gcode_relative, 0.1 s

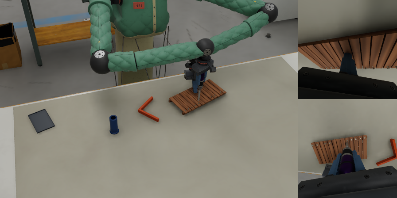R 718 129 182, 0 0 -100, 38 -92 0, 29. L 630 150 37, 42 -6 -90, 15 99 0, 0. Base. Camera 1988 -551 1357, -70 22 -68, 29 96 1

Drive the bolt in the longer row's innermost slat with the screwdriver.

T1 G91 G1 X0.0 Y0.0 Z0.0 A0.0 B0.0 C0.0 S19.4
